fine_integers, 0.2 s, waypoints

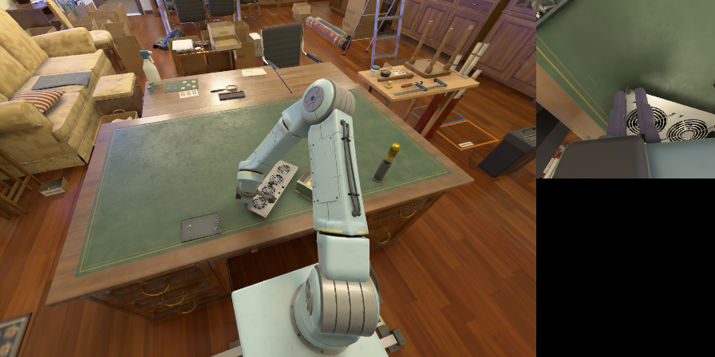R 494 102 797, 5 16 -99, 96 -29 0, 12. Base. Camera 14 161 1523, 62 -20 -76, -30 -95 0
49447,10191,79715,-24424,-18026,-2009,1201,0,0,0

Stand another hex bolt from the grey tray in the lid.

49475,10285,80598,-24465,-17973,-2014,1202,0,-8,-3
